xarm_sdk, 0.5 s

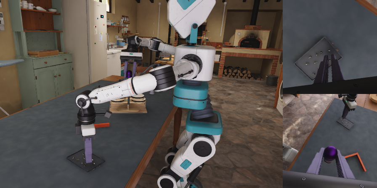R 388 149 1044, -12 59 -80, 98 21 0, 35. L 400 589 796, 0 0 -100, -60 80 0, 9. Base. Camera -5 1240 1311, 27 -92 -29, -96 -29 4
right.set_servo_cartesian([387.6, 148.9, 1044.1, 179.7, -37.0, 102.0])
right.set_gripper_position(231)
left.set_servo_cartesian([400.3, 589.3, 796.4, 180.0, -0.1, -143.1])
left.set_gripper_position(62)
base.move(0.0, 0.0, 0.0)

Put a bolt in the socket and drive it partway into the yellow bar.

right.set_servo_cartesian([387.4, 148.7, 1045.1, 179.7, -37.0, 102.0])
right.set_gripper_position(166)
left.set_servo_cartesian([397.6, 587.1, 789.8, 180.0, 0.0, -145.6])
left.set_gripper_position(64)
base.move(-0.1, 0.0, 0.0)
